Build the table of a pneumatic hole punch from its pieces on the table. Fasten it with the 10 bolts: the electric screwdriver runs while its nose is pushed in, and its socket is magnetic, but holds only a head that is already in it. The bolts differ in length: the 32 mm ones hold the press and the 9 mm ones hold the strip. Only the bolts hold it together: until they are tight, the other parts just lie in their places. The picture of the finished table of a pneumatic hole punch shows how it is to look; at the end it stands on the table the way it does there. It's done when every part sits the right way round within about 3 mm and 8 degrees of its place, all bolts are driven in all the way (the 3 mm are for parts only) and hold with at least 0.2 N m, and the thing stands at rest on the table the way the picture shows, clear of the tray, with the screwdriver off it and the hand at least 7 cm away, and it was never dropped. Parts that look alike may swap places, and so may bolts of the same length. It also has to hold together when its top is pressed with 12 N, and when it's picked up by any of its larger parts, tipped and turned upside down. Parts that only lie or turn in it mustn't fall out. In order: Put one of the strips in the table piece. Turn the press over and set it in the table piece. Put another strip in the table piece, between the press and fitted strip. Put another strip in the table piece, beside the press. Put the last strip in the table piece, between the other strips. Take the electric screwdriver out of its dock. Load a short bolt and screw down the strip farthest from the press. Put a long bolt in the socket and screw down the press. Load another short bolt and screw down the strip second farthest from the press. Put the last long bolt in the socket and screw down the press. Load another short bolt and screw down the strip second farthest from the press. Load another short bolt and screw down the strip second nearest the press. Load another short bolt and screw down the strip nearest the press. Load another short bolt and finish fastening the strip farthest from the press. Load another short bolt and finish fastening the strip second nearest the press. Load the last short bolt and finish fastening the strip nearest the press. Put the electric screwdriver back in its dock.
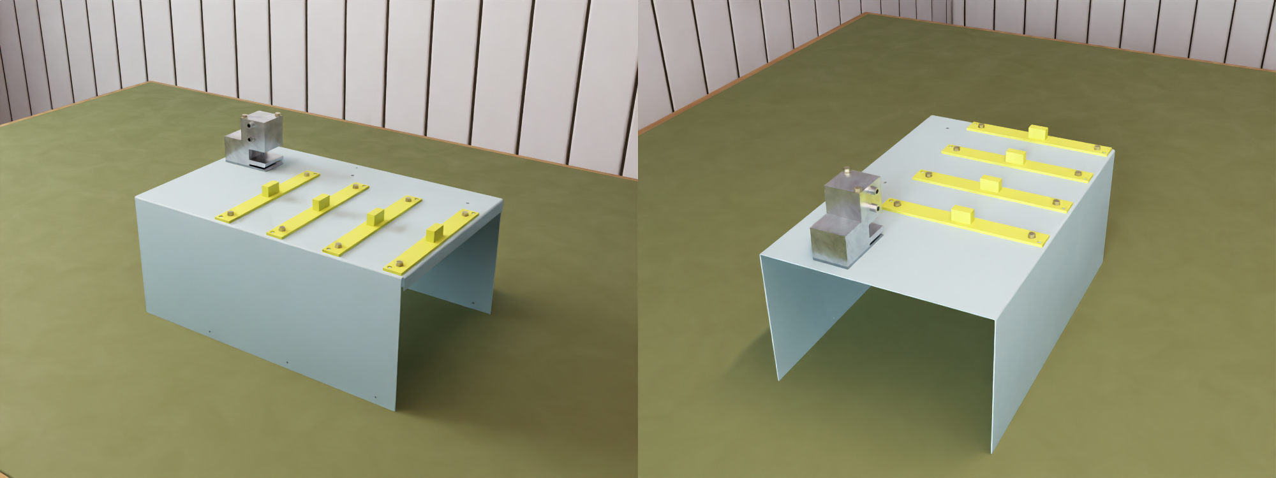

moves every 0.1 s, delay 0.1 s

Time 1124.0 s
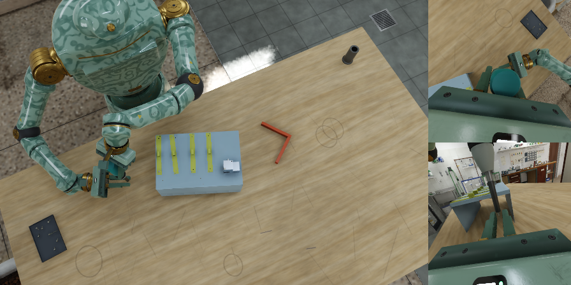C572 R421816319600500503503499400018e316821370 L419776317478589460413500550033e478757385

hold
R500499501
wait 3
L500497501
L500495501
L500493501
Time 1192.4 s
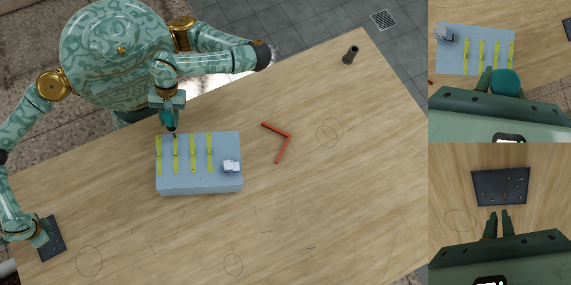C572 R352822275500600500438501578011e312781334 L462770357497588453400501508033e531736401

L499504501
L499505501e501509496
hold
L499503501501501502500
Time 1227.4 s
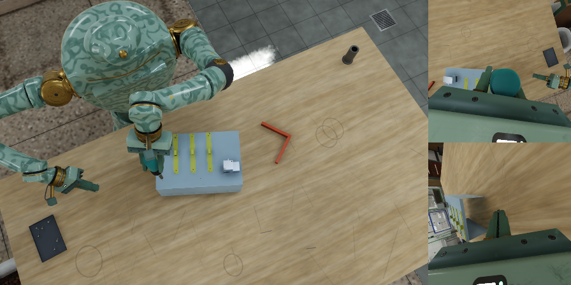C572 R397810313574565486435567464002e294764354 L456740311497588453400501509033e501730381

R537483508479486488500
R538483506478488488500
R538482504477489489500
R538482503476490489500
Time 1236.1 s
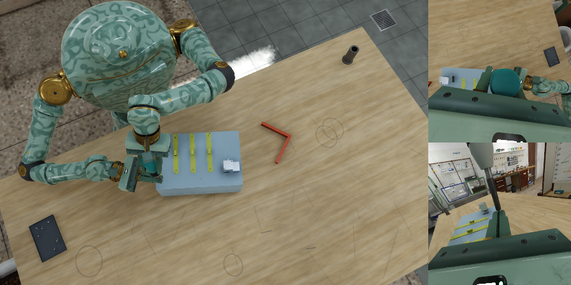C572 R455786314599503483483500401002e334809330 L454745312497588453400501509033e502732380

R500498501
L500499503
L498499504
L497499503
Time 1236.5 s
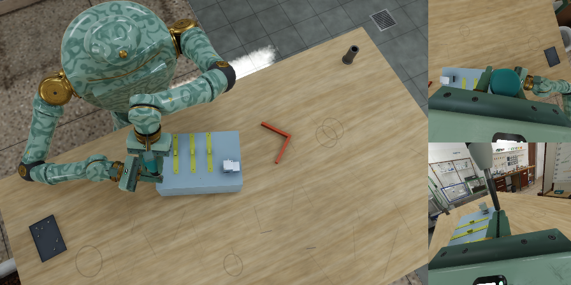C572 R455786314599503483483500401002e334809330 L454745312497588453400501509033e503732380

L496499501
L497499499
L498499498
L500500499
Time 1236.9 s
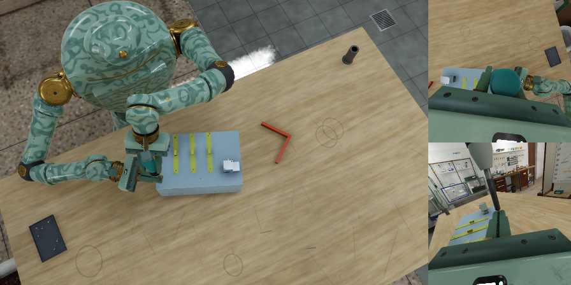C572 R455786314599503483483500401002e334809330 L454745312498589453400502509033e502731380

L501500500
L502501501
L501501502
L499501502
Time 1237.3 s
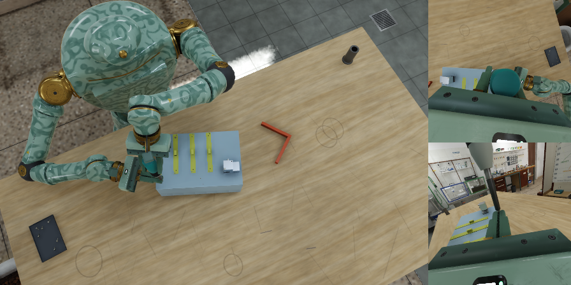C572 R455786314598504483483500401003e334809330 L454745312497589454400501509033e503732380

L497501502
L497502501
L498503501
hold
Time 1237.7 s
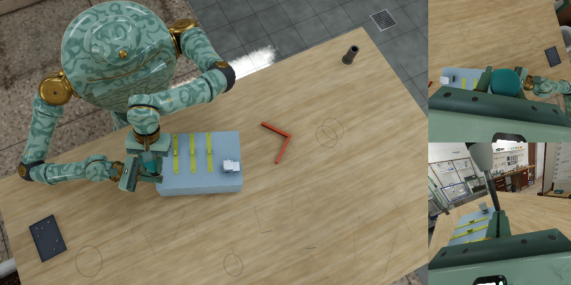C572 R455786314599504483483500401003e334809330 L454746312498588453400502509033e503732380

L500502501
hold
L499501501
hold
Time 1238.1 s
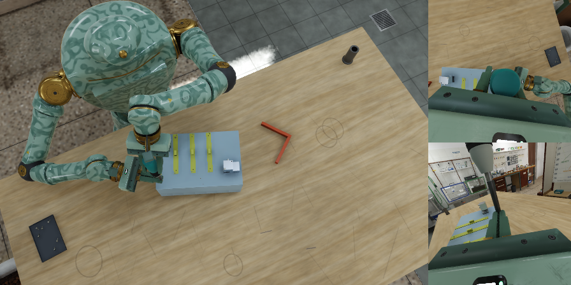C572 R455786314599504483483500401002e334809330 L454746312497588453400502509033e503732380

hold
hold
L499499501
L499496501
L499495502
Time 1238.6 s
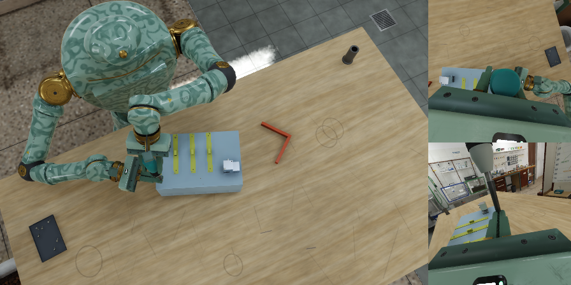C572 R455786314599504483483500401002e334809330 L454746312497588453400502509033e503732380

hold
L499498501
hold
hold
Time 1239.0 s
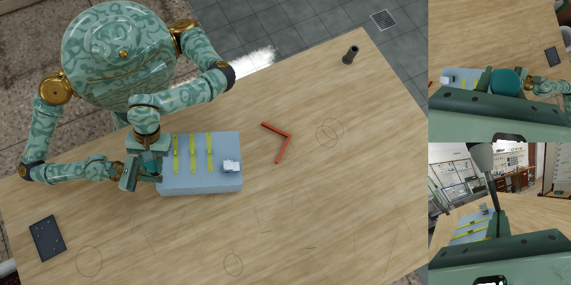C572 R455785314599503483483500401002e334809330 L454745312497588453400502509033e503732380

L499498502
hold
hold
hold
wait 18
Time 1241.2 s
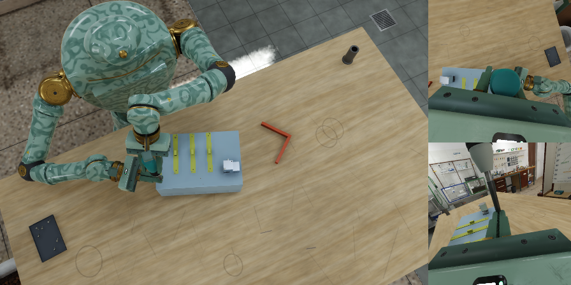C572 R455785314599503483483500401002e334809330 L454746312498588453400502509033e503732380

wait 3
R500500500500500501514
R500500500500500501507
hold
hold
R499499501
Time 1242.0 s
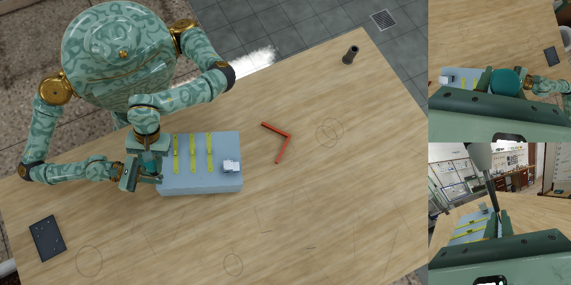C572 R455786314599504483483500401009e334808329 L454745312497588453400501509033e503732380

R497499502
R493501501
R485504498503500502500
R476509493506500505500
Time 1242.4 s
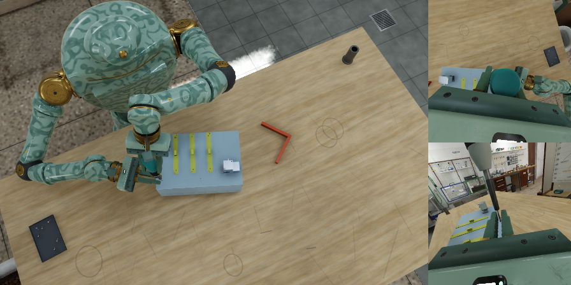C572 R453786314598504483483501401009e332808330 L454745312497588453400501509033e503732380

R468514488510501509500
R462517485514502513500
R459519482516503515500e467459510 L502496502
R457520479517504517505 L506494503
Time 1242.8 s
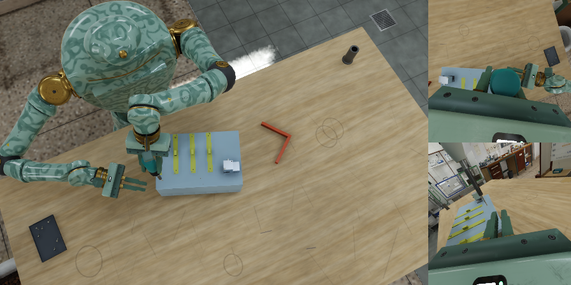C572 R439793308596522483479515403009e318794332 L454745312497588453400501509033e503732380

R458521478518505517500 L516494507
R458521477518506517500 L527496510e522506509
R457521478517507518497 L537497513
R455520479516508518500 L543497515
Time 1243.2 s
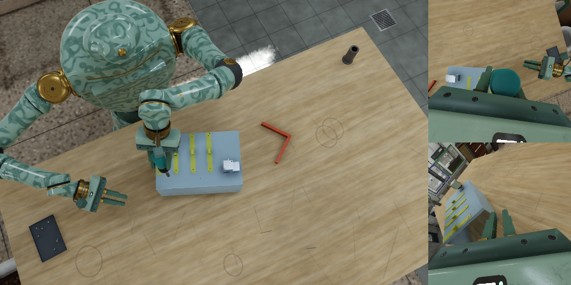C572 R418803297584552485463534413014e307780338 L465744316497588453400501509033e512733384

R454521478516510518500 L545496516
R453520476515511519500 L546495516
R453520477514511519500 L546495516
R453520479514512519500 L546495516
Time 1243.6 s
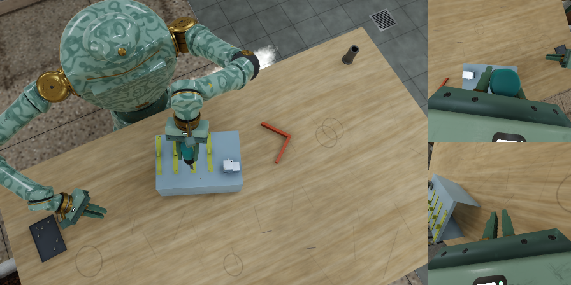C572 R400811288568573488444540427011e306777339 L482743321497588453400501509033e522735391

R453520479513513519500 L545495516e522510520
R452520478511514519500 L545496515500499500500
R452520478510514520500 L542499512
R453519478509515520500 L537501511
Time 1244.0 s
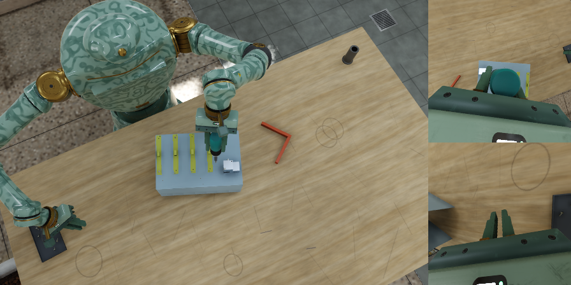C572 R379819279544589492422534448011e307776337 L502742327497588453400501508033e532739400

R454520477508516520500 L528504509
R456520478507515520500 L518506506
R459520480506514519500 L508507503
R464520482504512516500 L502505502
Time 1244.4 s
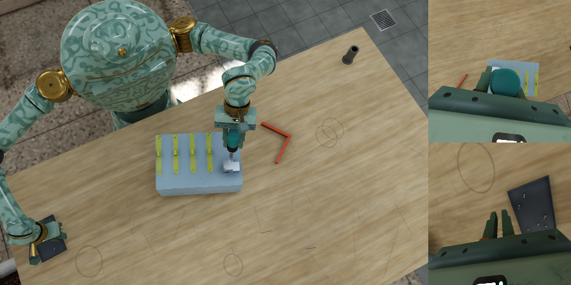C572 R358829269513599498405512472011e313778331 L513745330497588453400501508033e538743407

R474519486502509512500
R484518491501505508500 L499499501
R493514495500502505500
R498509498
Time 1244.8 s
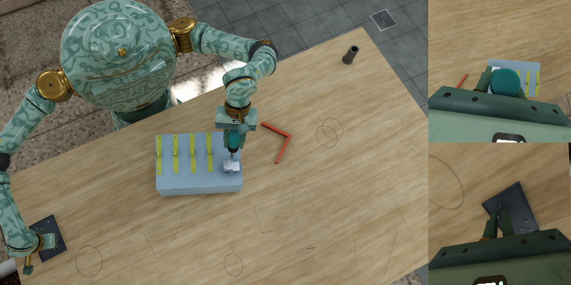C572 R350836264501600501402501481011e318780329 L513746330497588453400501508033e538744407

hold
hold
hold
hold
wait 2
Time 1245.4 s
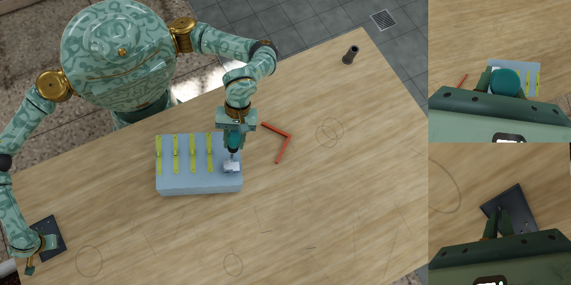C572 R350837264500600500402500481011e318780328 L513746330497588453400501508033e538744407

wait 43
R500500501500501500500
R499501501 L500499501
R499502501500502500500 L501501501
R499503500500504500500 L500503501
R499503500500504500500 L499504500
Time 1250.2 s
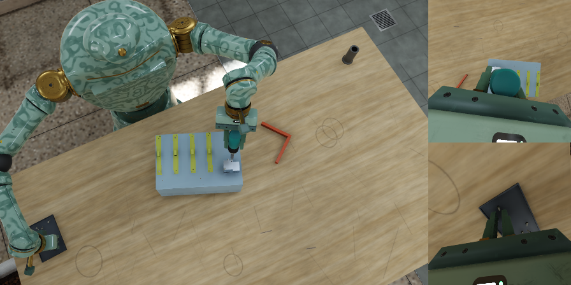C572 R350838264500600500401500485011e318781328 L513747330497588453400501508033e538745407

R499503501 L499504500
R500504501499501500500 L499503501
R500503501 L500501501
R500502501 L500501501
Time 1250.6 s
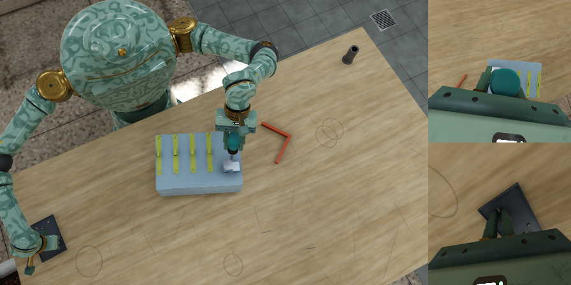C572 R350840264500600500401500487011e318781329 L513749330497588453400501508033e539746407

R499502501
R499501501500500500503 L500500501
L500501501
R500500501500500500495 L500502500
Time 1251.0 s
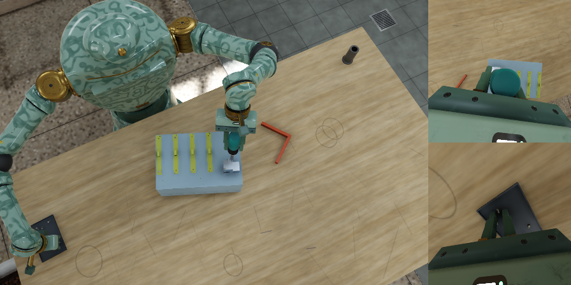C572 R349841264500600500401500487014e318782329 L513749330497588453400501508033e539746407

L500502500
R500500500
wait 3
R500499500500500500503
R500499500500500500503
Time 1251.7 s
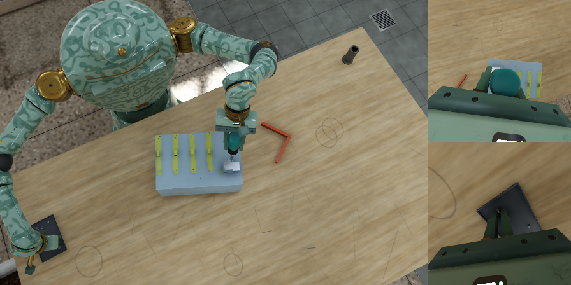C572 R349841264500600500401500487008e318782329 L513750330497588453400501508033e539747407

R500499500500500500503
R500499501500500500496
hold
R500500500
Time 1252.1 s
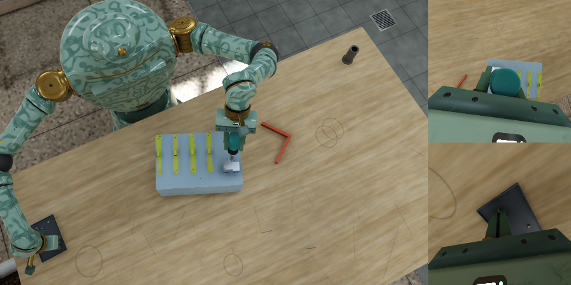C572 R349841264500600500401500487004e318782329 L513750330497588453400501508033e539747407

R500500500500500500495
hold
hold
hold
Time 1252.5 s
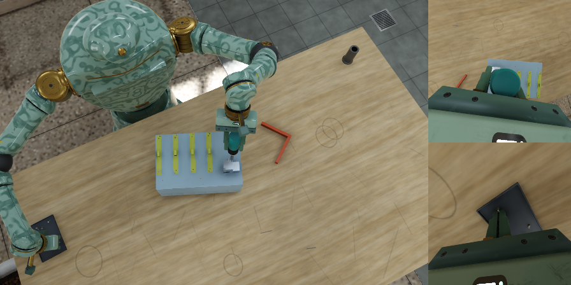C572 R349841264500600500401500487002e318782329 L513750330497588453400501508033e539747407

hold
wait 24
L500500500
L500497500
L500497501
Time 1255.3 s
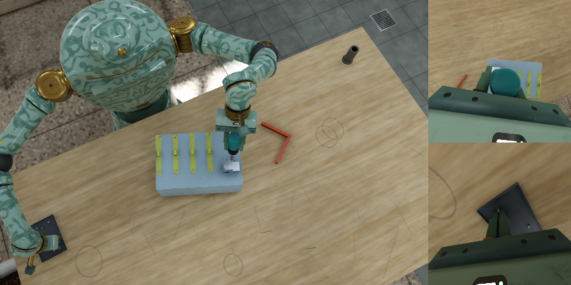C572 R349841264500600500401500487002e318782329 L513749330497588453400501508033e539747407

L500497501
hold
L500499501
hold
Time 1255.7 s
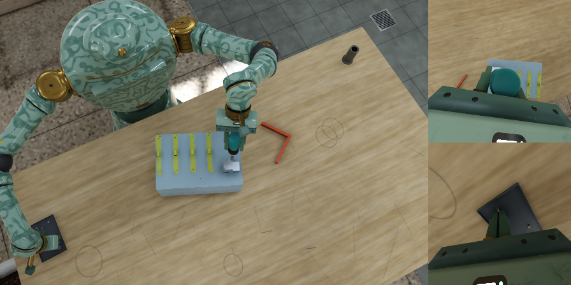C572 R349841264500600500401500487002e318782329 L513749330497588453400501508033e539746407

L500500501
L499500501
L500501501
hold
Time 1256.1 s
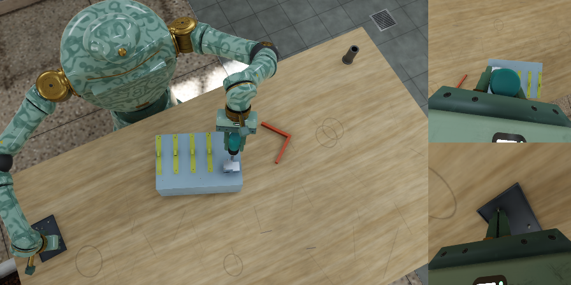C572 R350841264500600500401500487002e318782329 L513750330497588454400501508033e539747407

hold
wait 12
R500498501 L499499501
R500496501 L499501502
R503492502500499499500 L499503502
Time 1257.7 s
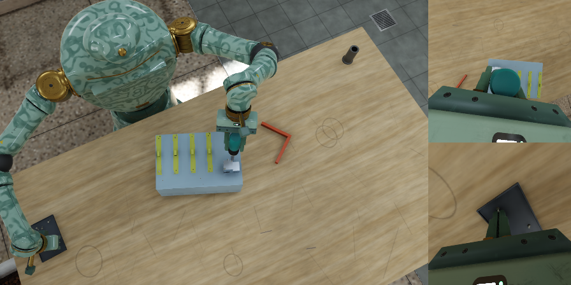C572 R350841264500600500401500487002e318782329 L513750330497588454400501508033e539747407

R509486506499497497500 L500504501
R517481510498494494500 L500505501
R527478514498491490500 L500505501
R537477518497488487500e489492506 L499504501
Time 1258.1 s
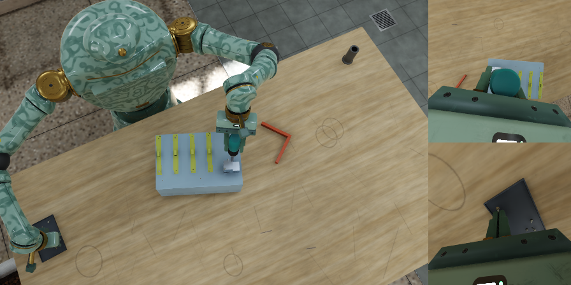C572 R354836266505600498402504482002e316780330 L513753330497588454400501508033e540749407

R542477521495485486500 L499503501
R545477523494484484500 L500502501
R546476524494484483500 L499500502
R545476525493484484500 L499501502
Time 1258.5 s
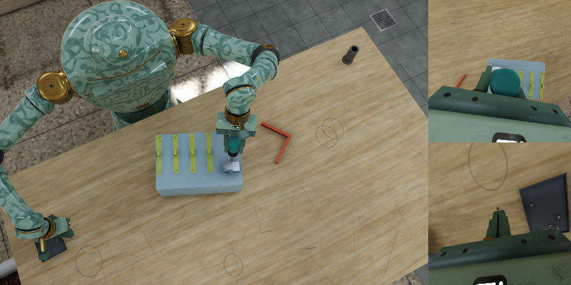C572 R373825276528596494412523459002e310777334 L513755330497589454400501508033e540750407

R544477524491484484500 L499501501
R543477523490485484500 L500501501
R543476522489485484500 L500502501
R545474522488485484500 L500503501
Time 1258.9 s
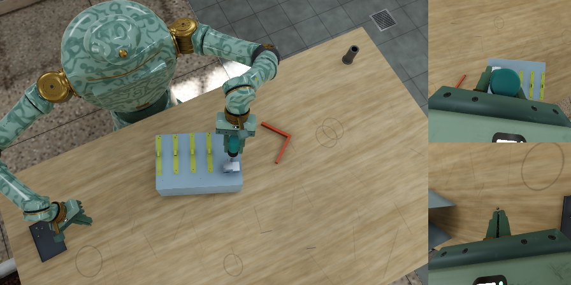C572 R390816285548587491428533439002e309777335 L513756330497588453400501508033e541751408

R547475522487486484500 L500504501
R548475522487487485500e506504495 L499505501
R546475523486488485500 L499505501
R545475524485489485500
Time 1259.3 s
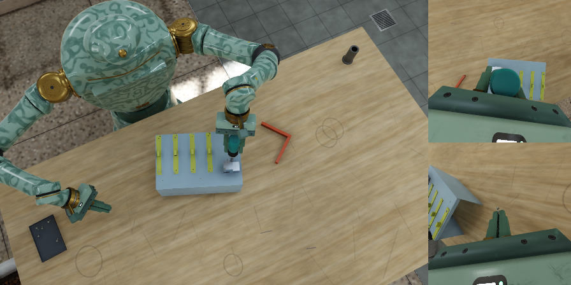C572 R410806294568572488450533420002e310779334 L513756330497588453400501508033e541752408

R543475524484490485500
R543475524484490485500 L500504500
R544475523483491485500
R544476522483492485500
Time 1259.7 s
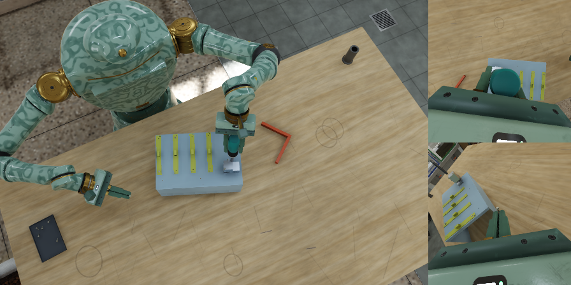C572 R431794305585551485472519406002e318785329 L513757330497588452400501508033e541752408

R542478520485494487500
R539482517488495490500
R533488512491497493500
R526494506495499495500
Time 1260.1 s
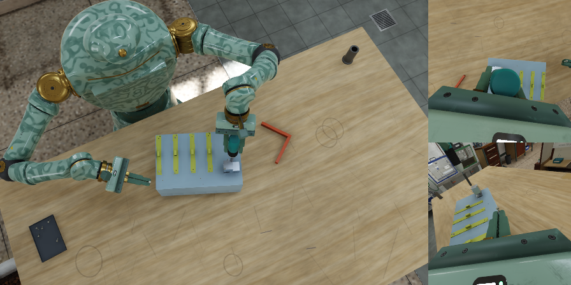C572 R447786313593534485482504402002e328792325 L513757330497588453400501508033e541752408

R516499502
R508501500
R503501500
R501500500
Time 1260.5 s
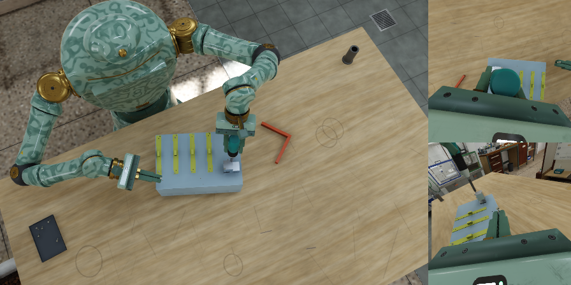C572 R455785314594529484483501401002e336795323 L513757330497588453400501508033e541752408

hold
hold
hold
hold
